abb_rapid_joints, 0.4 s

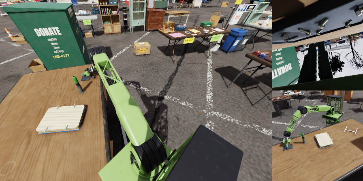R joints 14 70 66 93 46 53, 1210 -105 27, 66 58 -48, -65 76 0, 6. Torso joints 626. Base. Camera -1 138 790, 51 -49 -71, -70 -72 0
MoveAbsJ [13.9,69.9,65.8,92.8,45.9,52.7], vmax, fine, tool0;
g_MoveTo 5.8;
Set_torso [626.1];
Set_base [0.0,0.0,0.0];

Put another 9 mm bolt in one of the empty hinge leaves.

MoveAbsJ [11.5,62.9,72.6,84.5,40.4,59.0], vmax, fine, tool0;
g_MoveTo 0.0;
